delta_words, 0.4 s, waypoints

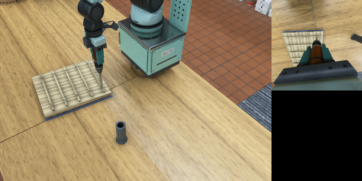R -163 702 851, 0 100 -1, 57 -1 -82, 35. Camera 912, 0 73 69, 100 1 0

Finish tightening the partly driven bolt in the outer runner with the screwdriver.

R right 1 down 2 tipleft 1 close 35
